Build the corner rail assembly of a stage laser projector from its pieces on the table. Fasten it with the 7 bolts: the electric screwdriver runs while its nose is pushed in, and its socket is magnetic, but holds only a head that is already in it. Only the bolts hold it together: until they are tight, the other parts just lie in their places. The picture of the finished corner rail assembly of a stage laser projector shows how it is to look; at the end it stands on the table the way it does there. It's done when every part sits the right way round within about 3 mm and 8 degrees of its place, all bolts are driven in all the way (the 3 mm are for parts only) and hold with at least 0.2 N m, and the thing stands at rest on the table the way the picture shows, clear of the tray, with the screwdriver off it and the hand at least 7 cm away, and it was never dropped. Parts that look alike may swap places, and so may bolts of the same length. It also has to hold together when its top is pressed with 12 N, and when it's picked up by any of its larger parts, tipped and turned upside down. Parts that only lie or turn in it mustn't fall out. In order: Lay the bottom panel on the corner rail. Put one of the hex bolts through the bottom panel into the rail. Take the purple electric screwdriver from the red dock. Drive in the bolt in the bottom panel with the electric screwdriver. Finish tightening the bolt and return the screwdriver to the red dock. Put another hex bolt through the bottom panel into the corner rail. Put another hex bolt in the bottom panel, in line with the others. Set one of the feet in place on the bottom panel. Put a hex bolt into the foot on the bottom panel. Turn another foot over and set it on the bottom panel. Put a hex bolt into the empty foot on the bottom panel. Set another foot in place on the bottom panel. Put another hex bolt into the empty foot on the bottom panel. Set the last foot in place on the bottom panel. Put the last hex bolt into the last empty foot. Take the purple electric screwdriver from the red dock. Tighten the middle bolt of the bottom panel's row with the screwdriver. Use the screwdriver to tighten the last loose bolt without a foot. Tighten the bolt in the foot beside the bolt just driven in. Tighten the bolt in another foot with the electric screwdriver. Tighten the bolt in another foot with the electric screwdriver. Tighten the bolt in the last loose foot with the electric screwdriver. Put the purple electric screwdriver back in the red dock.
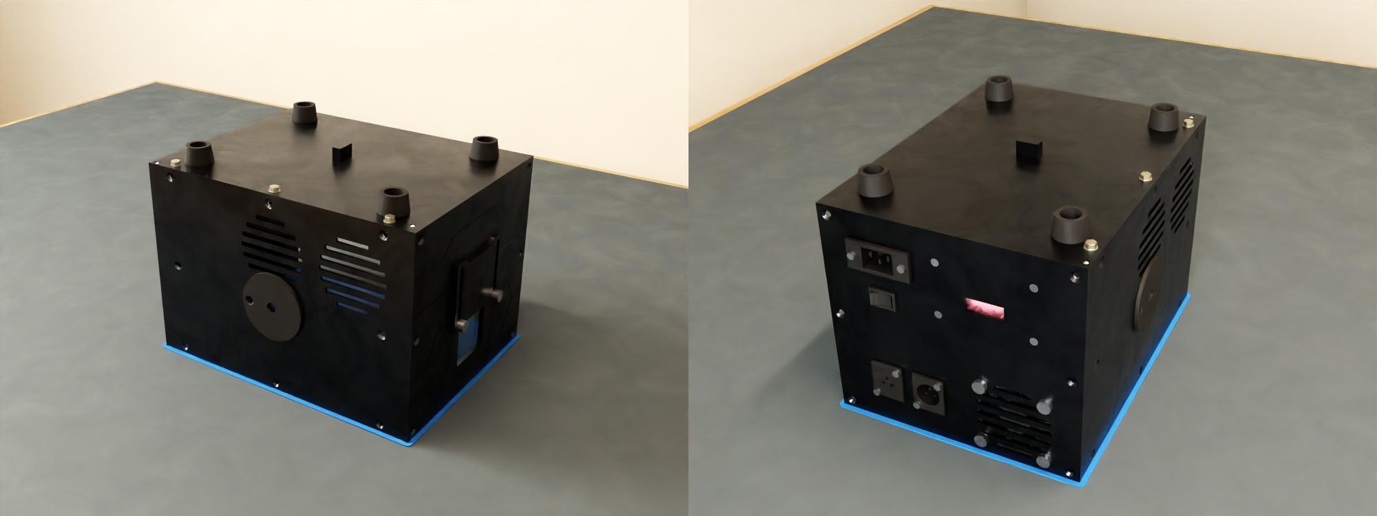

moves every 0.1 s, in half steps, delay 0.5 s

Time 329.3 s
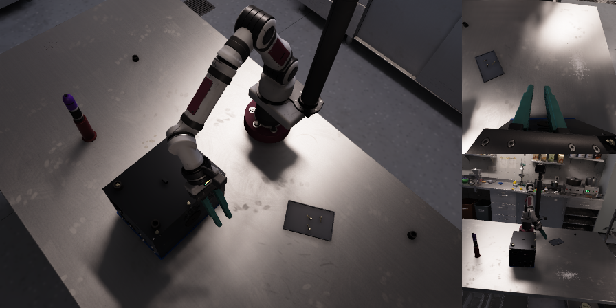C561 R508723322540582459427501432022

R583544522523500516500
R583546524521500517500
R587550525523502518500
R589554525523502518500
R585556524523502516500
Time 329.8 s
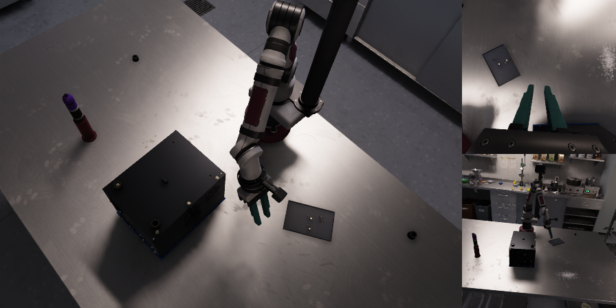C561 R536735327523595478426502433022

R579558521521500515500
R576560518519500515500
R569560514518500512500
R545550509512502509500
R524536504507502504500
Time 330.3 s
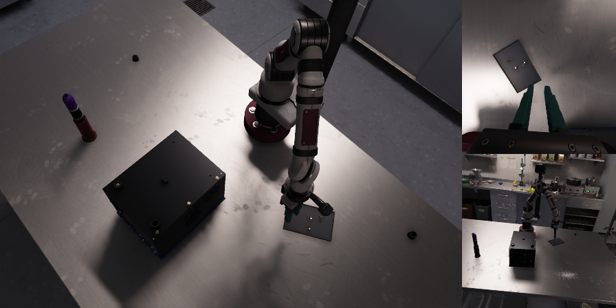C561 R556747333507600495425502434022

R510518500
R502506500
hold
R500500500500500500500
hold
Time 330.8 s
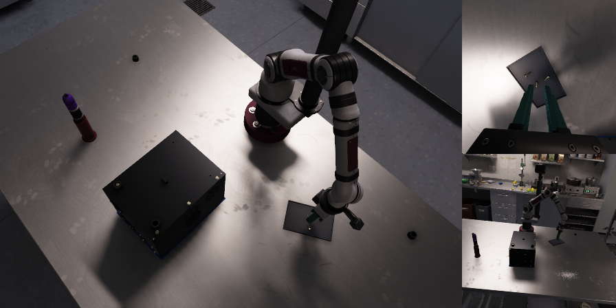C561 R573761337494599511424502435022

hold
hold
hold
hold
hold
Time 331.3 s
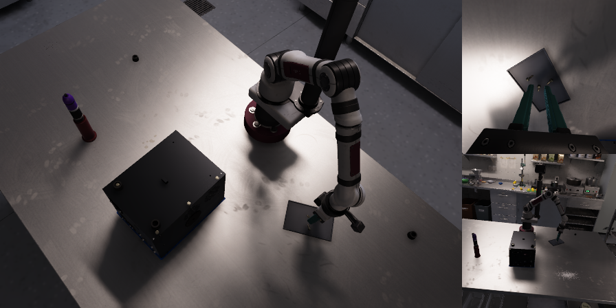C561 R574764337493599512424503435022

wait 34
R500506500500498500491
R502514499500496500500
R502520499500494500500
R502520500
R500518502
R498514500
R498510500
hold
hold
